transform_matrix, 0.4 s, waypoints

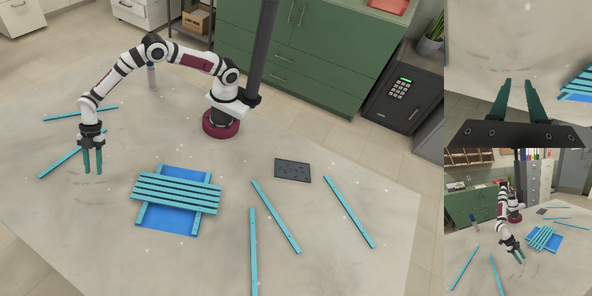R 522 -209 59, 41 24 -88, -50 87 1, 30. Camera 809 436 902, -59 -30 -75, -54 84 9
matrix: -0.765 -0.499 0.408 0.522 -0.436 0.867 0.241 -0.209 -0.474 0.007 -0.881 0.059; gripper: 0.030

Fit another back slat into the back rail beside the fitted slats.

matrix: -0.864 -0.034 0.503 0.531 -0.030 0.999 0.015 -0.366 -0.503 -0.002 -0.864 0.056
